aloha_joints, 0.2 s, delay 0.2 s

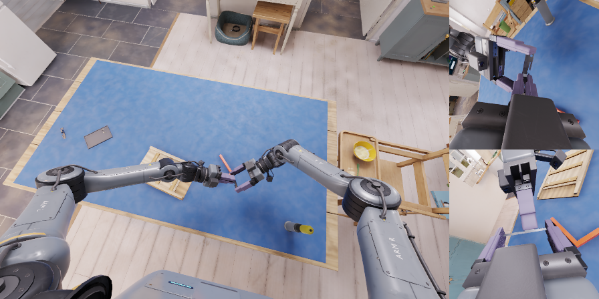R joints 60 20 -105 61 -50 55 35, 364 -7 171, -57 73 -38, 80 38 -47, 85. L joints 36 45 -86 98 -14 9 -23, 369 13 169, 14 -87 -47, -58 31 -75, 7. Torso joints 745. Base. Camera 215 12 932, 35 8 -93, 21 -98 0
[0.628, 0.788, -1.501, 1.718, -0.244, 0.151, -0.404, 0.07, 1.045, 0.343, -1.832, 1.064, -0.868, 0.953, 0.611, 0.90, 0.745, 0.000, 0.000, 0.000]

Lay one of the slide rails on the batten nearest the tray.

[0.629, 0.787, -1.502, 1.718, -0.245, 0.150, -0.405, 0.00, 1.048, 0.343, -1.833, 1.062, -0.870, 0.956, 0.610, 1.00, 0.745, 0.000, 0.000, 0.000]
